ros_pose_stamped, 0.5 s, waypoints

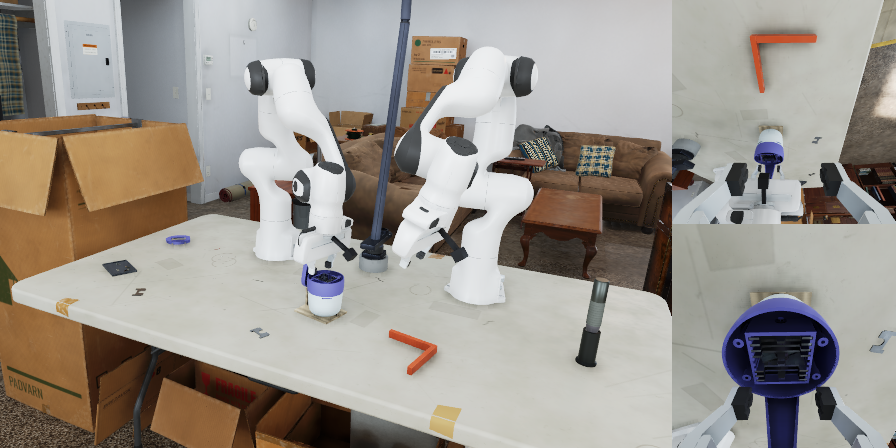R 402 -9 138, 0 -7 -100, 97 -24 2, 54. L 514 280 255, -6 -30 -95, 98 -21 0, 62. Camera 1617 576 662, -87 -39 -28, -42 91 4
right_pose: {position: {x: 0.4021, y: -0.0088, z: 0.1381}, orientation: {x: 0.787, y: 0.616, z: -0.020, w: 0.028}}
right_gripper: {position: 0.0541}
left_pose: {position: {x: 0.5144, y: 0.2798, z: 0.2551}, orientation: {x: 0.767, y: 0.622, z: -0.122, w: 0.099}}
left_gripper: {position: 0.0623}

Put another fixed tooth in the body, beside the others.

right_pose: {position: {x: 0.4029, y: -0.0091, z: 0.1672}, orientation: {x: 0.787, y: 0.616, z: -0.021, w: 0.027}}
right_gripper: {position: 0.0536}
left_pose: {position: {x: 0.5144, y: 0.2798, z: 0.2552}, orientation: {x: 0.767, y: 0.622, z: -0.122, w: 0.099}}
